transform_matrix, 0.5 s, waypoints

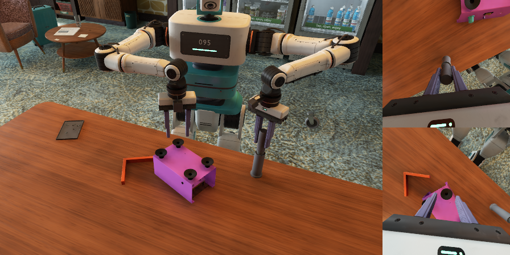R 431 -38 171, 0 -1 -100, -34 94 0, 60. L 400 275 165, 0 1 -100, -50 -87 -1, 32. Base. Camera 1281 219 837, -79 -19 -59, -24 97 0
right matrix: -0.939 -0.345 -0.004 0.431 -0.345 0.939 -0.006 -0.038 0.006 -0.004 -1.000 0.171; gripper: 0.060
left matrix: 0.866 -0.500 0.004 0.400 -0.500 -0.866 0.007 0.275 0.000 -0.008 -1.000 0.165; gripper: 0.032
base: 0.000 0.000 0.000

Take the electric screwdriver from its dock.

right matrix: -0.938 -0.347 -0.006 0.431 -0.347 0.938 -0.006 -0.038 0.007 -0.004 -1.000 0.171
left matrix: 0.863 -0.505 0.006 0.400 -0.505 -0.863 -0.010 0.275 0.010 0.005 -1.000 0.166; gripper: 0.022
